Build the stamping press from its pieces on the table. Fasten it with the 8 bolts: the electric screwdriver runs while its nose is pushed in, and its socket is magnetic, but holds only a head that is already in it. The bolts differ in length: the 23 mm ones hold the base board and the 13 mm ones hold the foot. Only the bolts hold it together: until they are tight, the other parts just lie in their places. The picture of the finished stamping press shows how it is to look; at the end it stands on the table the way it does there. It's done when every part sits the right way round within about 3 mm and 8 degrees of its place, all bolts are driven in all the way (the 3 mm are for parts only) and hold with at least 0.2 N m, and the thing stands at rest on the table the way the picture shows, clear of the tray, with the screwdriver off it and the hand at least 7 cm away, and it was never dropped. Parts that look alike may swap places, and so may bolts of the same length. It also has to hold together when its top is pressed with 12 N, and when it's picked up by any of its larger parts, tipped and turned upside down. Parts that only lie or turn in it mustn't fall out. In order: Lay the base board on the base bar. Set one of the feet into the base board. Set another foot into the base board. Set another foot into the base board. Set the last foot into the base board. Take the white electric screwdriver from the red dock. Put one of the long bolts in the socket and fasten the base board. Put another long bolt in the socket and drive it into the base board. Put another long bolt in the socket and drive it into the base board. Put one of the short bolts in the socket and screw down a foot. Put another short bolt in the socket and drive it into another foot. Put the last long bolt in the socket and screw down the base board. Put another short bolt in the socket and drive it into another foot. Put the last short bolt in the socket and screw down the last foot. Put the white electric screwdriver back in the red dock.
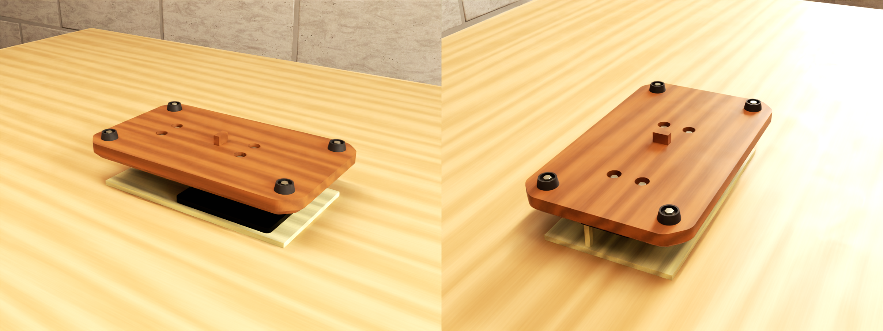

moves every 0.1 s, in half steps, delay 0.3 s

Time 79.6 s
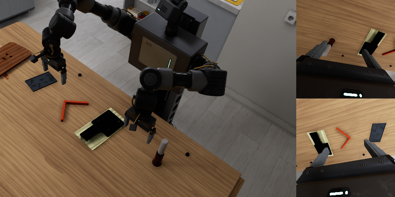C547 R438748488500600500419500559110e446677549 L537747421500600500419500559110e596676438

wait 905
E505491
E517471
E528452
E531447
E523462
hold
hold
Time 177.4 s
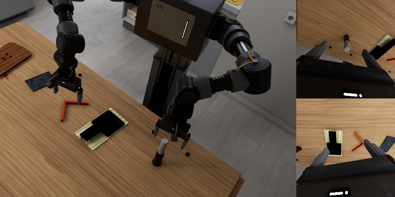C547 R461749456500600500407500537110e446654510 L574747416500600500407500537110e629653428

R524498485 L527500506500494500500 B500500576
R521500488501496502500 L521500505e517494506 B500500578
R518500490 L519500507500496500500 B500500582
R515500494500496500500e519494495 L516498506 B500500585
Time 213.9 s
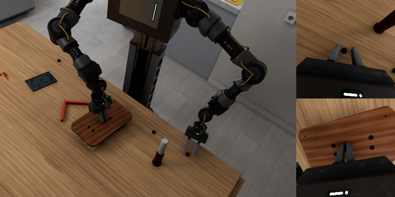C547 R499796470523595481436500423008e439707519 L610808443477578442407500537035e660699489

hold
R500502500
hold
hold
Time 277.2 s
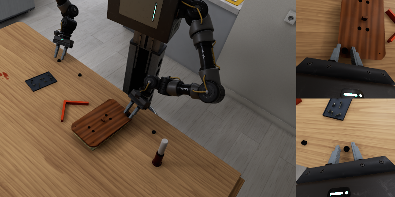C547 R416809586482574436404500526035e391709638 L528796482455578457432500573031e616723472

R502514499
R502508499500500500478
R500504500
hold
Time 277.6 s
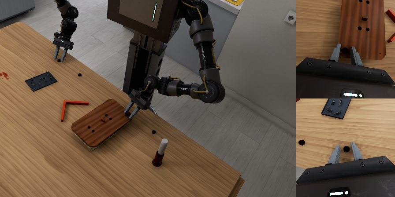C547 R416811586482574436404500526035e392711638 L528796482455578457432500573031e616723472

hold
hold
R500500500500500500492
R500492500 L500494500
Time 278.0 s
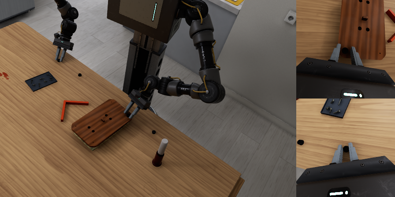C547 R416812586483574436404500526020e392712637 L528796482455578457432500573031e616723472

R500480500 L500482500
R510470490499498503500 L504468500497498499500
R529470470500492504500 L510460497496496498500
R549476449501486506500e499516482 L521466492494492494500e504482491
R566484430502480508500 L534480483491486489500
R576490419501478509500 L547498470487478482500e520520518
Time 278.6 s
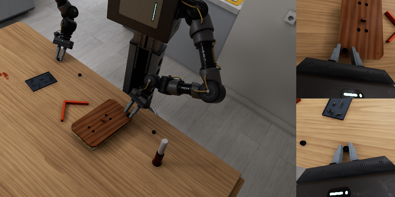C547 R417809585482574435403500526019e392710638 L529793482455578457431501573031e617722471

R583492415501478509500 L563508457486470476500e533544541
R585492416502478508500 L568508449486466476500
R585492419503480505500 L562506452491468480500
R583492420503480505500 L546500455494472485500
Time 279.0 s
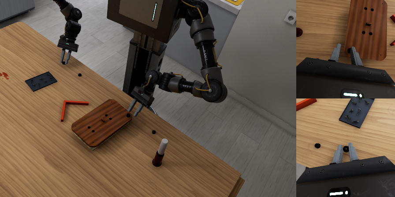C547 R429805573486574434401494514019e393715634 L534788479465578449426510566031e619721471

R582492418502482503500e532568444 L531498466498478489500
R585492419502482503500 L516496479499486494500
R589490418501484502500 L508498491
R592486419501486502500e552566430
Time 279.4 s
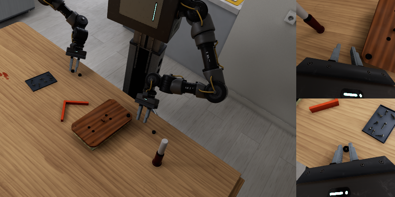C547 R445804556492575434401490500019e398728626 L547789470488578439416525548031e625729479

R591484417502486499500
R589482418502488499500
R587480422502490496500
R587478422501492495500e554542418 L498500501500498500500
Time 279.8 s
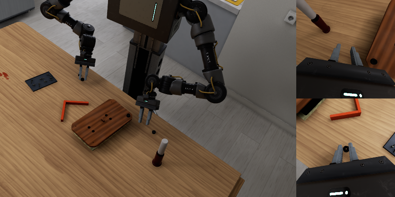C547 R463802540498575434401488489019e407742613 L549789467494578438414527542031e625731481

R585478423500492493500
R588478424500492493500 L500500500
R589476426499494491500e545514418
R584476433498496489500
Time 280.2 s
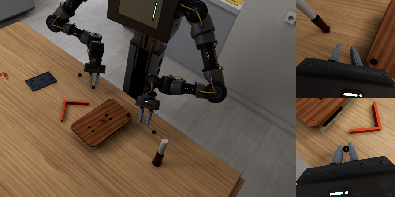C547 R480798524505576435402490481019e418751597 L549789467494578437414527542031e625730481

R572480445498498489500
R555488459499500491500
R536504474499500494500
R521512485
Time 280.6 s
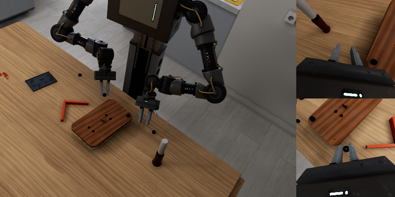C547 R497794509511575435403495478019e427755582 L549789467495578438413527542031e625731481

R510516494
R502514499
hold
hold
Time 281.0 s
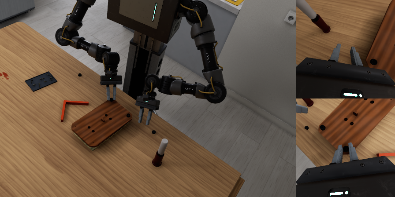C547 R506794503514574435403499478019e434758579 L549789467495578438413527542031e625731481

hold
hold
hold
hold
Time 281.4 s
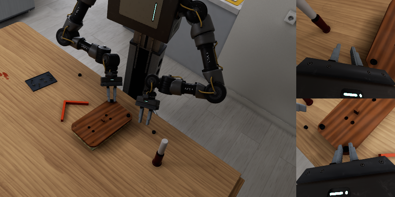C547 R506796502515574435403499477019e434758580 L549789467494578437413527542031e625731481

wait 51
R502500499
R502502499
R502504499
R502504499500500500514
R500502500500500500512
R500500500
hold
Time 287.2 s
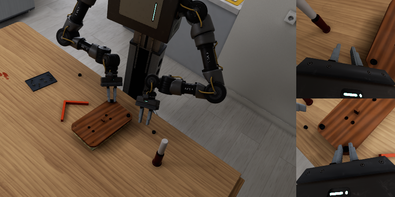C547 R506796502515574435403499477019e434758580 L549789467494578438413527542031e625731481

hold
hold
hold
hold
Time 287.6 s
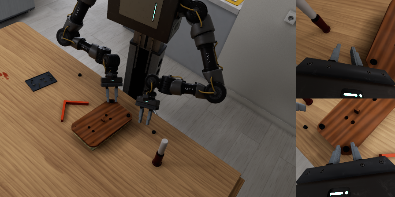C547 R506796502515574435403499477031e435758580 L549789467495578437413527542031e625731481

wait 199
R500498500 L501500502
R500488500 L506506503504500502500
R498476501 L517514506506498506505
R492466507501500497500 L534528510510490510500
R484468516500500496500e475490517 L547538514512482516504
R464482534500500493500 L558550517513472522500
R447496549499498491504 L561556513512464525500
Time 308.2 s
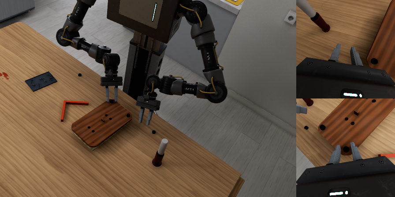C547 R506794502515574435403499477031e434758579 L550790467494579439413525542031e628732483

R435512563501500490500 L552554509510464522500
R432518570501500490500 L537546508506472518500
R429522573501502490500 L521534500502484511500e517516537
R425522571500504493500 L512528497501492506500
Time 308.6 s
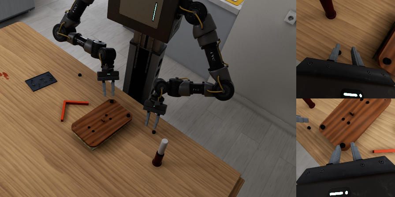C547 R500790508518574435403503477035e426756587 L561800470492583445404509527035e638734493

R429524576500506496500 L504518500
R432524579501506497503
R432524579500508500500 L500500500
R431522577501510502500
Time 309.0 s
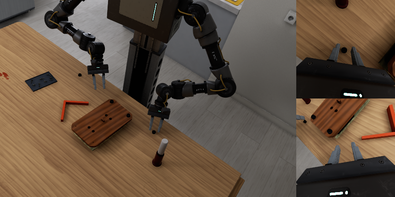C547 R486794522522573435403510479035e412748604 L566807471493584447401500514035e643739503

R429524578501512506496e479456572
R429524578502514508500
R432526579501516509500
R439522575501516509500
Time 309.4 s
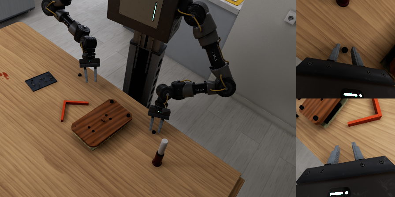C547 R472798538519573434402510484038e405739621 L566808471492584447401500514035e643739503

R451522563499514510500
R461522548501512509500
R474524531500508507500
R485520518500504504500
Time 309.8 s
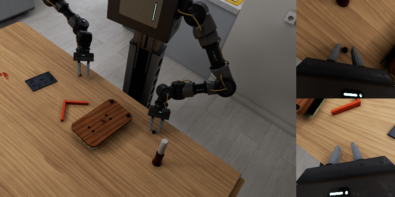C547 R459803553508574434400505494034e403731634 L566808471492584447401500514035e643739503

R496514509
hold
hold
hold
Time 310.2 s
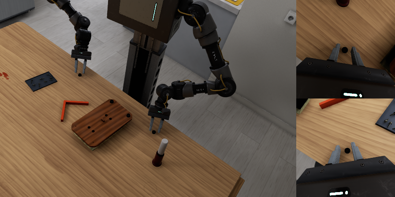C547 R453807560501574433400501499034e404729639 L566808471492584447401500514035e643739503

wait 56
R500502500
R500506500
R500512500
R500516500
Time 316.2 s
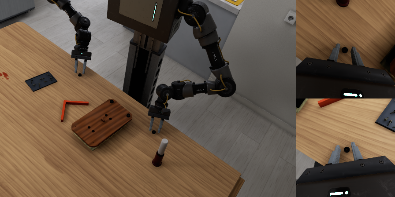C547 R453808561501575433400500499034e405730639 L566808471492584447401500514035e643739503

R501516502
R501512502
R501508502
R502504499
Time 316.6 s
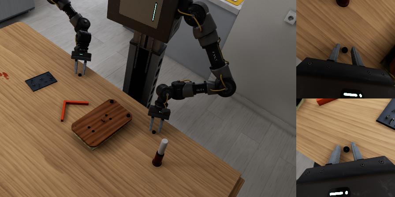C547 R453810561501575433400500499034e405730639 L566808471492584447401500514035e643739503

hold
R500500500500502500478
hold
R500500500500500500500
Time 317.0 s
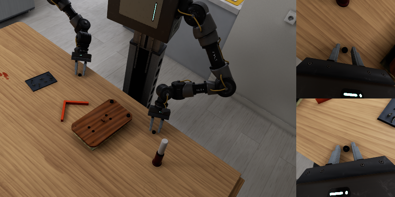C547 R453812561501575433400500499034e406731639 L566808471492584447401500514035e643739503

hold
hold
hold
R500498500500500500493
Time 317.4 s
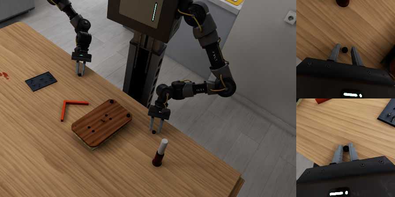C547 R453812561500575433400500500019e406731639 L566808471492584447401500514035e643739503

R500492500
R500480500
R503470485500502500500
R504466463499504503500
R507468431498506504500e510532466
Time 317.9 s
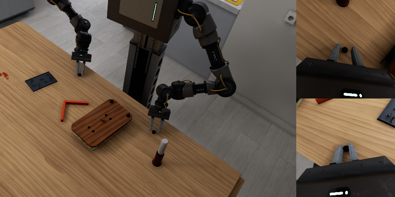C547 R453811561500575433400500500019e406731639 L566808471492584447401500514035e643739503

R510472409499508505500
R511478392499508505500
R513482386499508505500
R513484386498508504500
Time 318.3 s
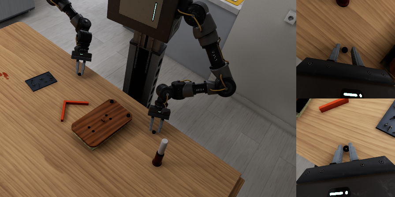C547 R454805554498574433400499502019e406733636 L566808471493584447401500514035e643739503

R514484385498508504500
R516484384499508503500e534546404
R514484385499506503500
R514482385499506503500
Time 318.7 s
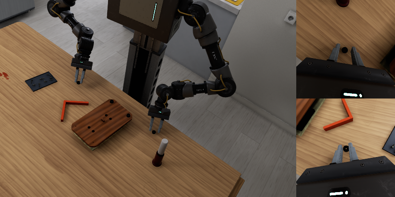C547 R456802532492573432400496508019e413745623 L566808471493584447401500514035e643739503

R514482388
R515480387500504500500
R514482385
R515484387501500497500
